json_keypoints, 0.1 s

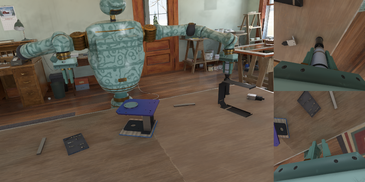R 359 -318 272, 0 0 -100, -26 -97 0, 18. L 336 689 162, 1 0 -100, -98 -17 -1, 36. Base. Camera 1405 -211 537, -91 22 -34, 27 96 -9
{"right": {"points": [359.2, -317.9, 392.3, 364.2, -300.0, 272.2, 354.4, -336.4, 272.3]}, "left": {"points": [335.2, 688.8, 281.6, 308.3, 683.8, 161.4, 363.8, 693.6, 161.8]}, "base": [0.0, 0.0, 0.000]}

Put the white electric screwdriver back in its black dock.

{"right": {"points": [359.2, -318.3, 392.2, 364.1, -300.4, 272.1, 354.3, -336.7, 272.2]}, "left": {"points": [335.6, 688.9, 279.1, 313.6, 684.9, 159.0, 359.2, 692.8, 159.3]}}
